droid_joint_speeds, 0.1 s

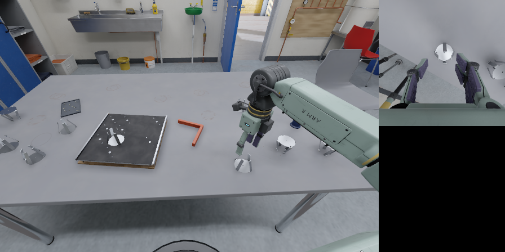R joints 87 102 -79 112 -74 95 -9, 612 -219 120, 0 0 -100, 58 -81 0, 63. Torso joints 580. Base. Camera 239 -4 556, 74 -3 -67, -4 -100 0

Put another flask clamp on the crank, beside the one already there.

[0.05, -0.09, -0.14, 0.02, -0.14, -0.09, -0.06, 0.48, 0.000, 0.000, 0.000, 0.00]
